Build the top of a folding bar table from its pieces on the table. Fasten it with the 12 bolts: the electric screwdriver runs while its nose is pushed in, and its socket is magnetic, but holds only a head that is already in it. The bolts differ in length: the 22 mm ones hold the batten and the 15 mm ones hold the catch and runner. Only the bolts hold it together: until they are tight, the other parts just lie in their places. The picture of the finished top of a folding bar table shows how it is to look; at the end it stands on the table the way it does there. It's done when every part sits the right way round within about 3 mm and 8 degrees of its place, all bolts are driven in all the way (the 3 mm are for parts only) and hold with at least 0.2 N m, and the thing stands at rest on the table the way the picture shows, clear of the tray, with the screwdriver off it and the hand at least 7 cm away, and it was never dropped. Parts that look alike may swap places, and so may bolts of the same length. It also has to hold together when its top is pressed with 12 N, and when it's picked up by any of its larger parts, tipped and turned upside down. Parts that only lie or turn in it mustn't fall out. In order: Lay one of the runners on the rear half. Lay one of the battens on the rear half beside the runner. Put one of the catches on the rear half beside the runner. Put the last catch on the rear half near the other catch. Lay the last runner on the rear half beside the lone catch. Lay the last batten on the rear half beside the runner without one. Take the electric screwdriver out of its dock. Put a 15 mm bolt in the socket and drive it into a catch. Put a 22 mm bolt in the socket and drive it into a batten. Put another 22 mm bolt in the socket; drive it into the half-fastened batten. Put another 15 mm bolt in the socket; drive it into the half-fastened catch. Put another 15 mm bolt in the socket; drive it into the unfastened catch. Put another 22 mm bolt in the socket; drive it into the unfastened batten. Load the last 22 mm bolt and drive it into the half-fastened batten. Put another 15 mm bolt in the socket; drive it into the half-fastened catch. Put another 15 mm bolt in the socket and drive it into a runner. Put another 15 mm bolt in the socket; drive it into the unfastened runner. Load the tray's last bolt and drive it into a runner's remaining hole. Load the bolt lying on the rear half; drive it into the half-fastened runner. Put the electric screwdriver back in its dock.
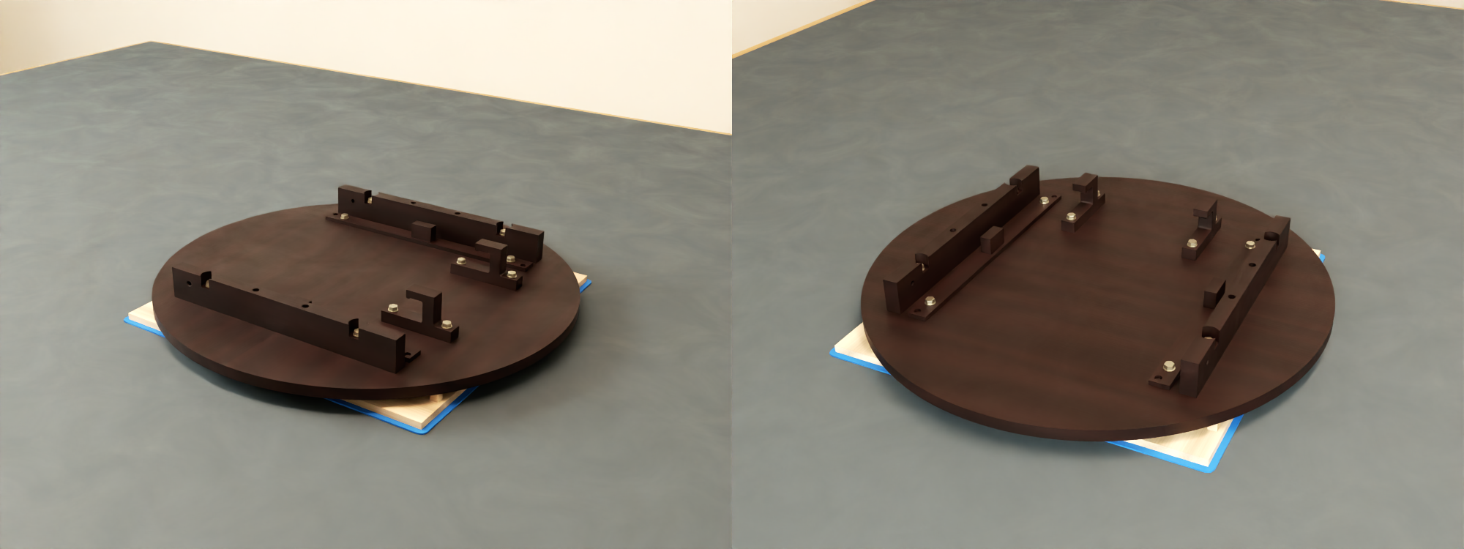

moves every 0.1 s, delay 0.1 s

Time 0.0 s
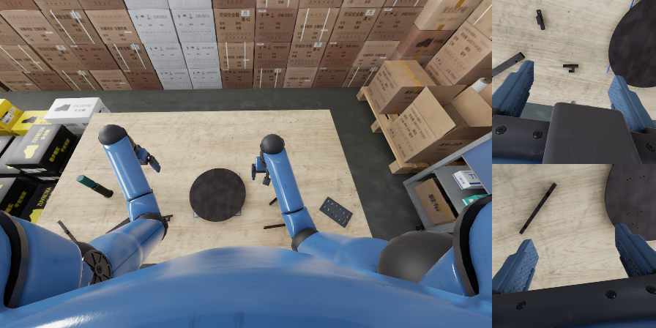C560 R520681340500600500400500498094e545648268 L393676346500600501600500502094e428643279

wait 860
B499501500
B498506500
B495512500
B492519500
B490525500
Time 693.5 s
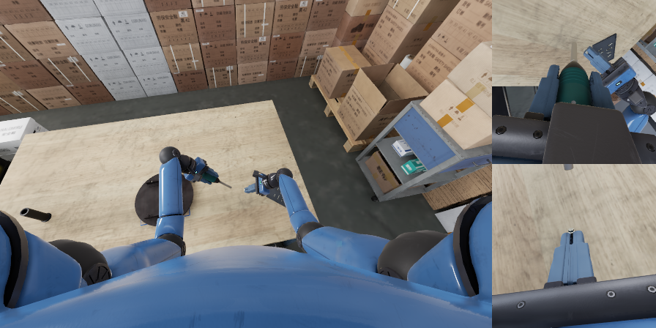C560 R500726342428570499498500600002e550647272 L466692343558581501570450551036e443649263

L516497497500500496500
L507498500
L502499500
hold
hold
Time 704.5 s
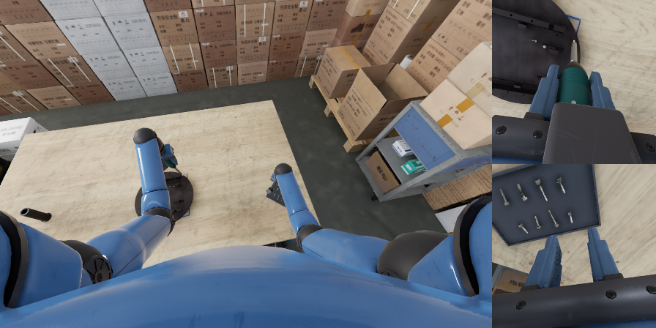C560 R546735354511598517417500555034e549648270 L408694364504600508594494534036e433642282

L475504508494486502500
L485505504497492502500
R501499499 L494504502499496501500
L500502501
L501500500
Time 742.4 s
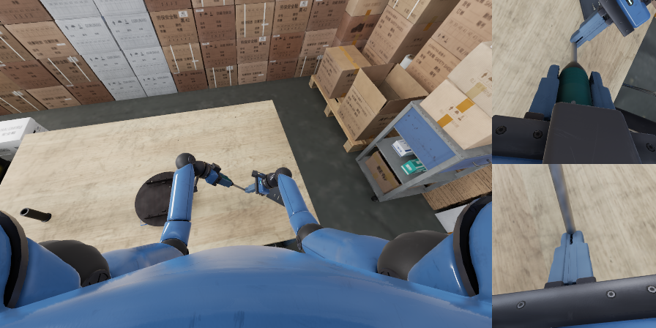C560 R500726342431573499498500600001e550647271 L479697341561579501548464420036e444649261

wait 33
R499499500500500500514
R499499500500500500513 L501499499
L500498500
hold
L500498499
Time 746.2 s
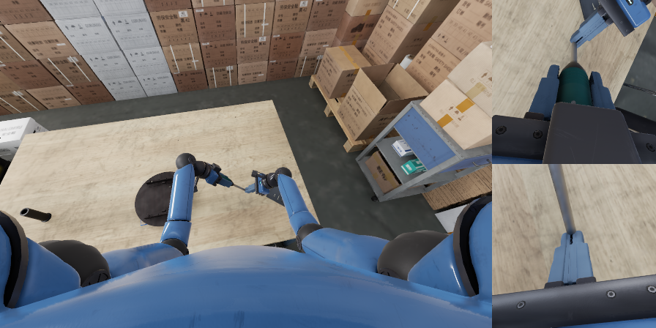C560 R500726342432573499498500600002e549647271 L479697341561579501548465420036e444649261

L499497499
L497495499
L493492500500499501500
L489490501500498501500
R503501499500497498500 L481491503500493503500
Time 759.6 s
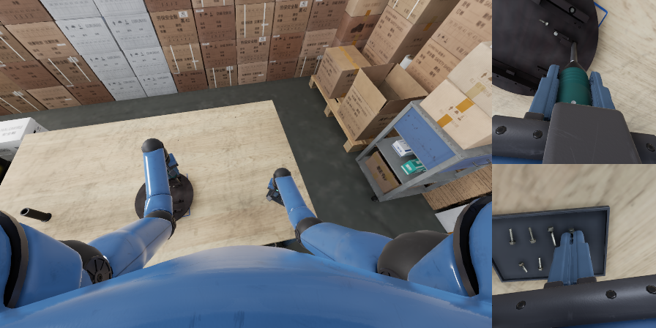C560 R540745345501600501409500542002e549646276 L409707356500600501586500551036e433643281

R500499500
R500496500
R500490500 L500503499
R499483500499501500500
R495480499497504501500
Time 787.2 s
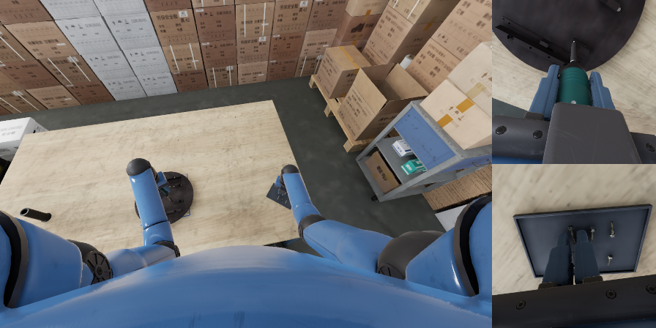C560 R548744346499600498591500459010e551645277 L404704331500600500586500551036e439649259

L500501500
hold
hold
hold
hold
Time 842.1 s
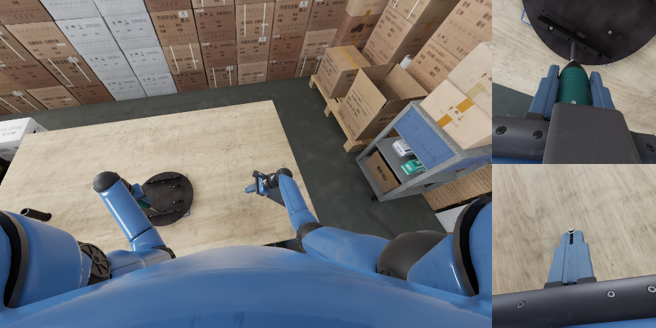C560 R499726342428570499498500600002e549647272 L393698317510599500585491551036e437650255

L552495517500500489500
L553495517501500488500
L553495516501500489500
L551495515500500489500
L550494515500500489500
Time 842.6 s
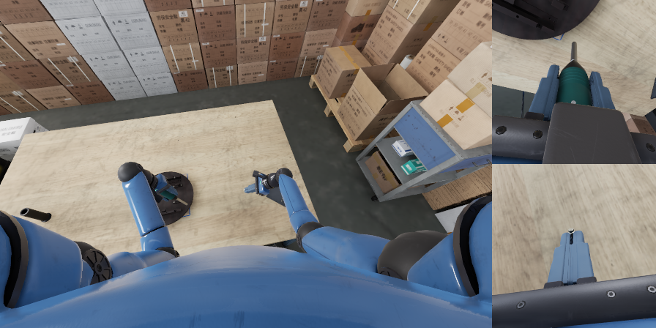C560 R500726342428570498498500600002e550647272 L420697325528596500582476551036e440650255

L551494516501500489500
L551494516501500489500
L550494516501499489500
L549494517501499489500
L551494517500500489500
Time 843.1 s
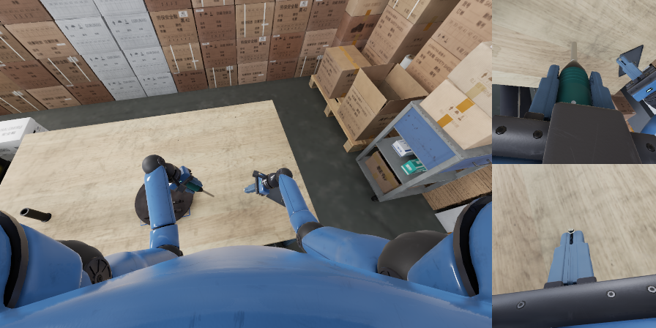C560 R500726342428570498498500600002e550647272 L447694334546589501576460551036e442650257

L550495516500500489500
L544495514501500490500
L534495511501500492500
L523496507501499495500
L513497504501499497500
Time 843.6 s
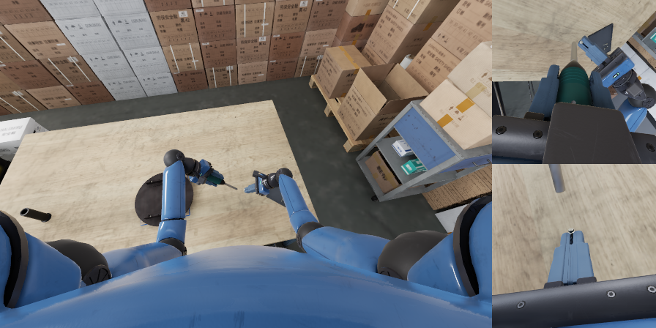C560 R499726342428570498498500600002e550647272 L470692341560580500569448551036e443649261

L506498502
hold
hold
hold
hold
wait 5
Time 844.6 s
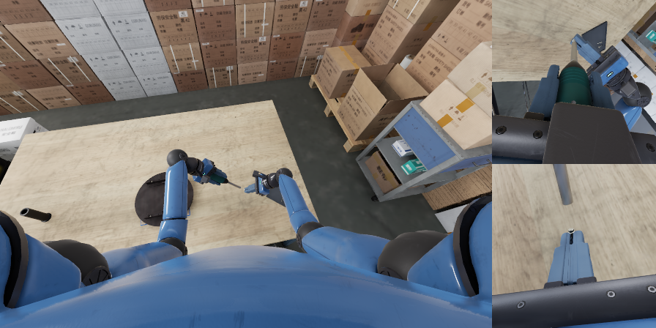C560 R499726342428570498498500600002e550647272 L473692342562579501567446551036e443649261

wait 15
L502501499501502500500
L505503498503505500500
L507506499504506500500
L507508500504505500500
L506507500504505499500
L505505499504505499500
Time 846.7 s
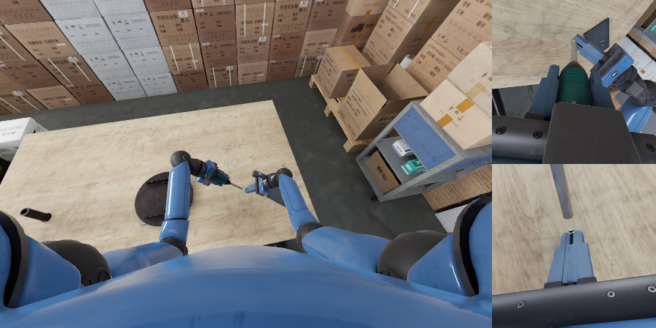C560 R499726342428570498498500600002e550647272 L475695341562579501571444543036e444649261

R500499500 L504503500504505500500
L503502500504505501500
L502501500505506500500
L501501499505506500500
L501500499508509500500
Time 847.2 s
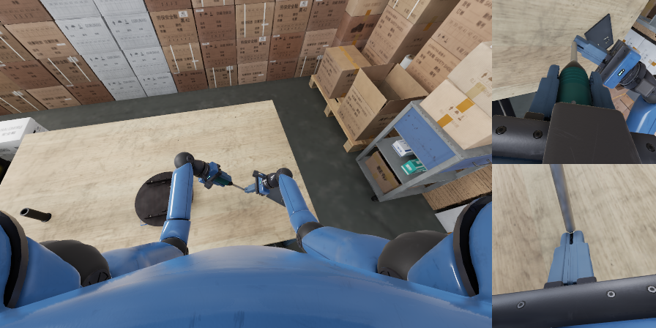C560 R500726342428570499498500600002e550647272 L477697341562579501575441531036e444649261

L501500499511514500500
L501500500513517500500
L501500500514518500500
L501499500514518500500
L501499499514517500500
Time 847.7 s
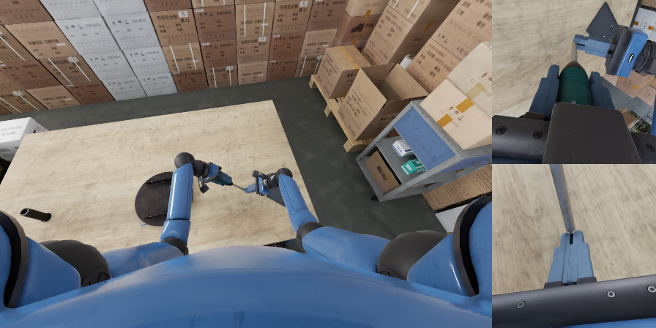C560 R500726342429570499498500600002e550647272 L478697341562579501579439493036e444649261

L501499499514517500500
L501500499514518500500
L501499500513518500500
L501499500513518500500
L501499499514518500500
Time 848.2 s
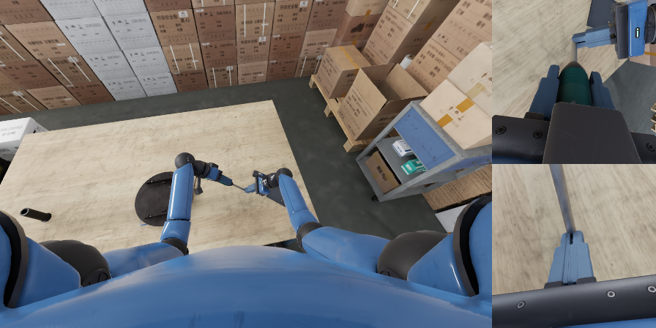C560 R500726342428570499498500600001e550647272 L478697341561579501571445456036e444649261

L500499499514517500500
L500499499514517500500
L500499499513517500500
L501499499509512500500
L501500500
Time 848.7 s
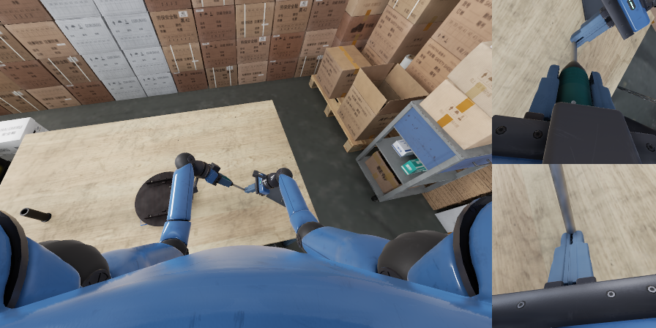C560 R500726342428570499498500600001e550647272 L478697341561579501549463421036e444649261

L501500500
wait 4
L501500499
hold
hold
hold
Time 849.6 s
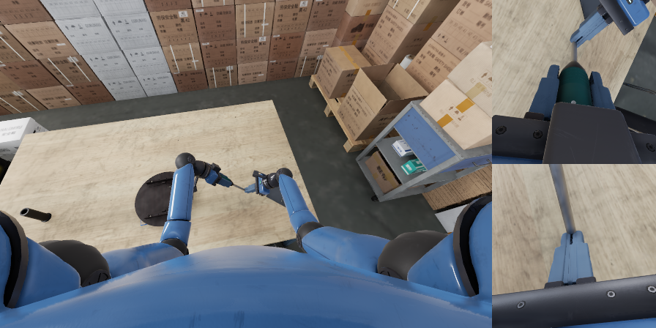C560 R500726342429570498498500600001e550647272 L478697341561579501548464420036e444649261

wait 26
R500500500500500500514
R500500500500500500513 L500499500
L500498499
L500498500
R500499499 L499498500
L498496500
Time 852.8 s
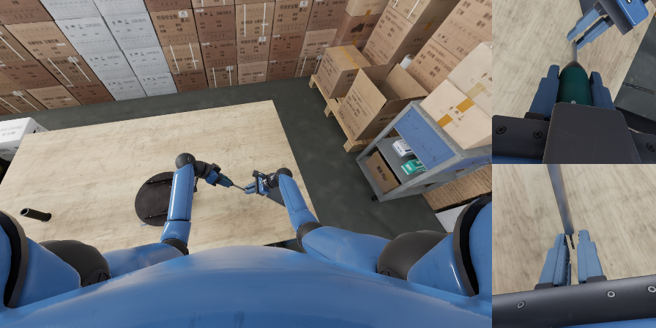C560 R500726342429570498498500600014e550647272 L478697341561579501548464420036e444649261

R500500499 L496492500
L492489500
R501500499500498500500 L486488499500497501500
R503500498500493499500 L480489497500492503500
R506501497501486497520 L473492494499487506500
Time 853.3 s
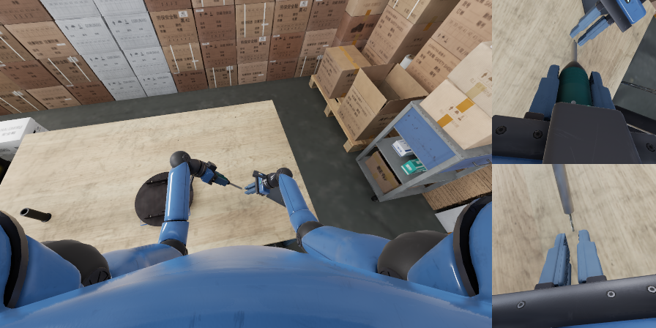C560 R500726341429570496495500600014e550647272 L473693341560580503551465422036e444649260

R510502495502478494500 L464495491497480509500
R513502493503470493500 L458498488496474511500
R517503492504462491500 L455501487495472512500
R521503493505458491500 L454502486494471512500
R522503494506457491500 L452502485493469512500
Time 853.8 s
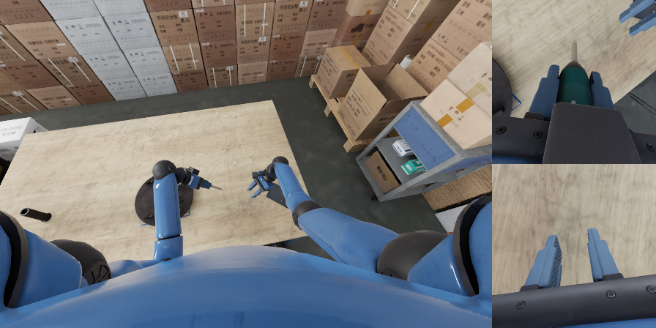C560 R507727338448579467445498583034e547641287 L452692335539590519585473454036e444651248

R521503495507457492500 L452502483491469511500
R520503496508458494500 L453501483490470510500
R520503497509459496500 L454501482489470509500
R521504498510458498500 L454501480488469508500
R521504499511457499500 L456501481487471506500
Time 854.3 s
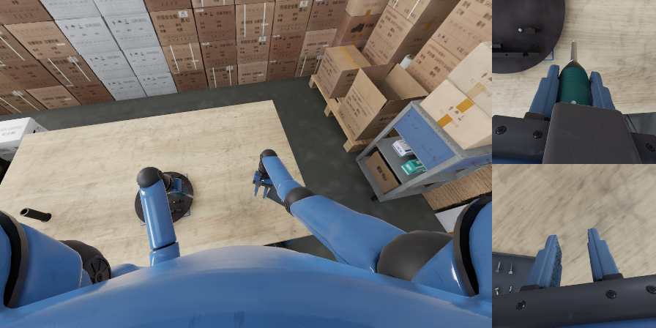C560 R519730336494590457401498510034e540637294 L424693325508599514598490518036e446651243

R520503500511457500500 L461502483488474504500
R518503500510457502500 L470504487491479503500
R517503500509459504500 L479505492494486502500
R516503500508460505500 L488505496496492502500
R516503500508458506500 L495504498
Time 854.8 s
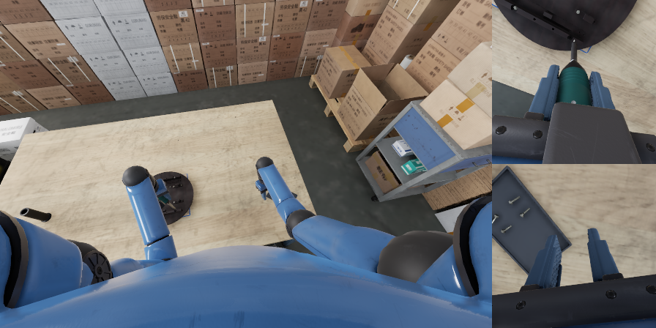C560 R529731336515597480424499436034e543645277 L409696319500600500586499551036e444651248

R515504500507457508500 L499502500
R515504500505457509500
R514503500503457509500 L500499500
R512502499502459510500
R511502499501460510500
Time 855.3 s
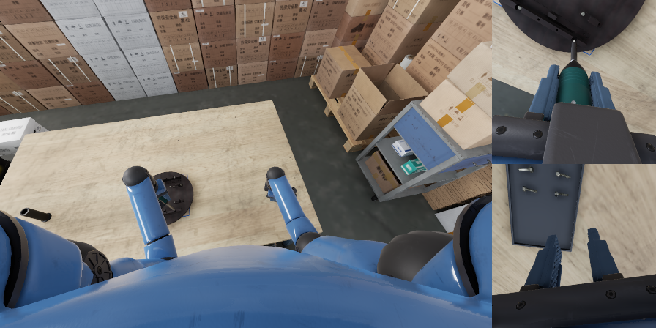C560 R537733336506600498494499400034e549649263 L408697319500600500586500551036e443651249

R512503497499458510500
R513503496497457510500
R514502495495457509500
R514501496495459508500
R512501496495464506500
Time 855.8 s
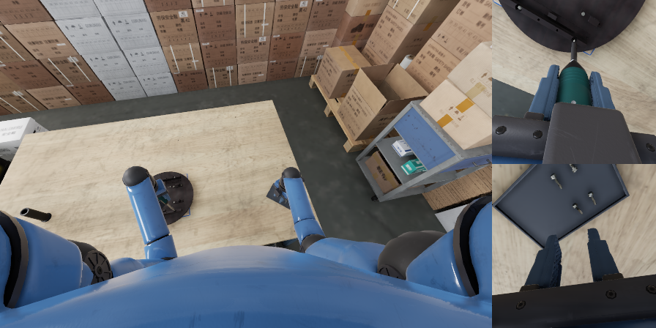C560 R544734334490599490567499426034e552649265 L408697319500600500586500551036e443651248

R509501496496472505500
R507500497497481503500
R504500498498489501500
R502500499499495500500
hold
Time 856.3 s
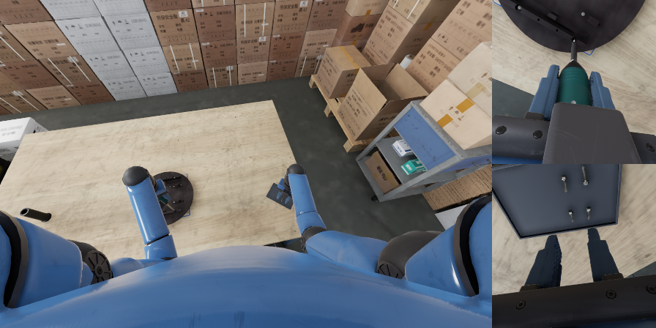C560 R547735333490598482587500451034e553648269 L409697319500600500586500551036e443651248

hold
hold
hold
hold
hold
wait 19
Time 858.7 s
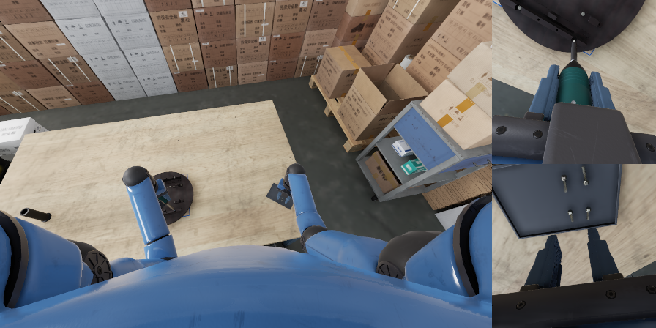C560 R547735333490598482587500451034e553648269 L409697319500600500586500551036e443651248

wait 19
R500500500500500500475
L501500499
R500502500 L501502498
R501505499 L500503498
R501507499 L500503499
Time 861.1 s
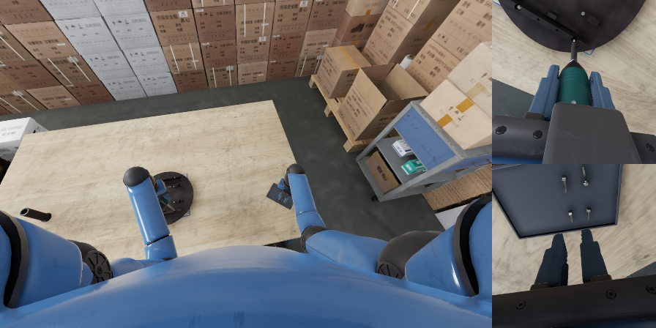C560 R547735333490598482587500451013e553648269 L409698319500600500586500551036e444651248

R500510500500499500500 L500503500
R500512500 L500502500
R500512500 L500502500
R500509500
R500506500 L500501500
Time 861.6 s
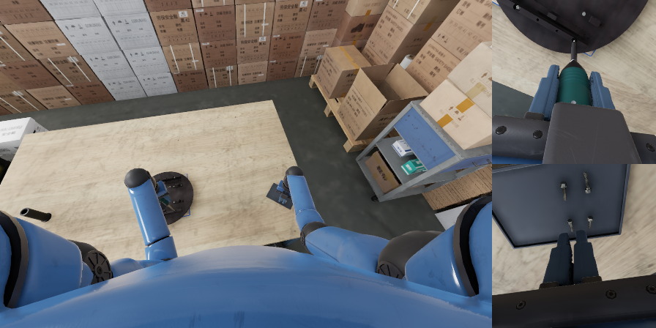C560 R547741333490598482588500452008e553647273 L409700319500600500586500551036e444651248

R500504500 L500501499
L500501499
L501501500
hold
hold
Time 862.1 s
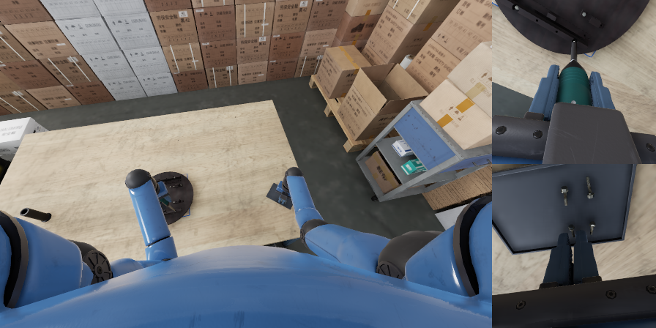C560 R547743333490598482588500452008e553647274 L409701319500600500586500551036e444651247

hold
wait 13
L500499499
R501502499 L500501499
R501503499500500500503 L500504500
R500503500500500500503 L500505500
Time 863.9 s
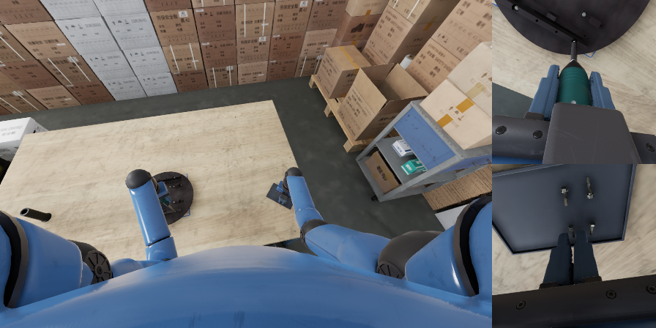C560 R548744333490598482588500452008e553647274 L409702319500600500586500551036e444651247

R500502500500500500503 L500504499
R500501500500500500503 L500504499
R500500500500500500497 L500504499
R500500500 L500503499
L501504499
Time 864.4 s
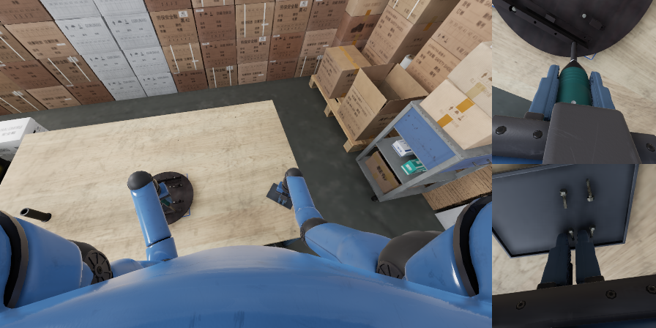C560 R547745333490598482588500452011e553646275 L408704319500600501586500551036e444651247

L501504500
R500500501 L500505500
R501500503 L500504499499500499500
R501500504501500500500 L500504499
R501500503503500498500
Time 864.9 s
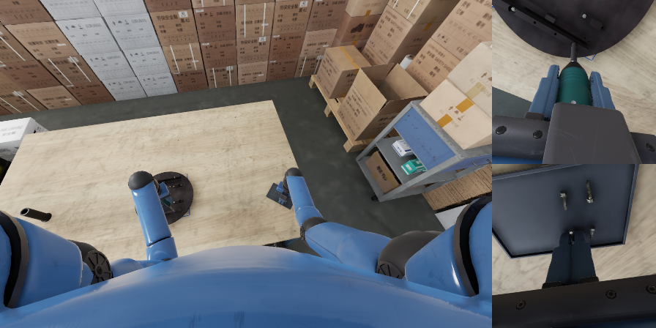C560 R548745334490598482588500452004e553646276 L408705319500600500586500551036e444651248

R501501502506500497500
R501502501509500495500
R500501500510500495500
R499502499508500496500 L500504499
R500502500505500497500
